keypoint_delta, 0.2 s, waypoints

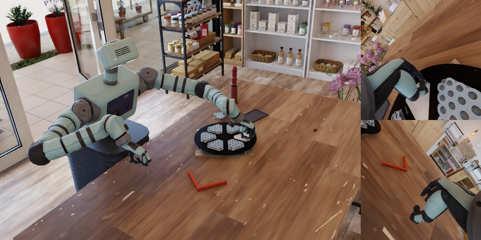R -219 860 1211, 0 100 0, 89 0 -45, 18, tips 14 18 91, 14 60 92, 5 36 62. L 263 970 1536, -3 100 0, -100 -3 -7, 0, tips 14 -31 90, 16 -44 92, 5 -37 54. Base. Camera 1007, -3 48 88, 100 7 0

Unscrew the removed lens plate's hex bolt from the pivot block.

R500500500496500502504500498t500500500m500500500 L498500499499500494506500506t501498499i501505497m500500500 B500500500
